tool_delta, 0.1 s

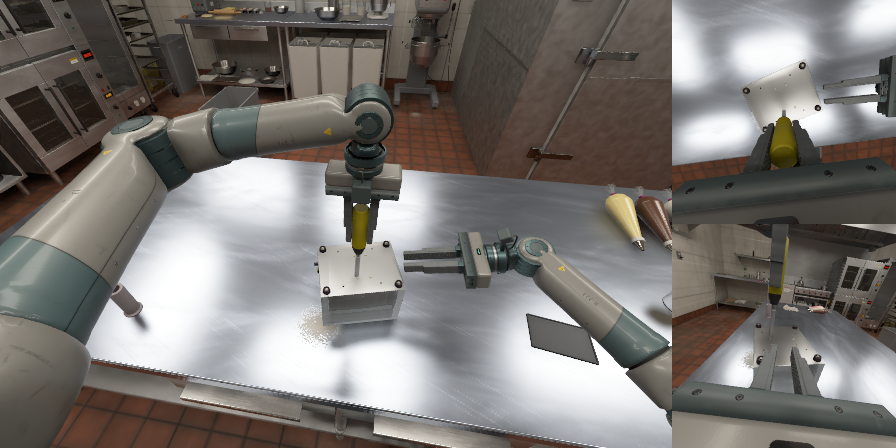R 174 545 439, -96 24 15, 16 0 99, 25. L 48 438 421, 1 100 0, 99 -1 -15, 32. Camera 737, 0 69 72, 100 0 0

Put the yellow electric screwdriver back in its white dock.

R498498444500500500508 L493470482501501500490
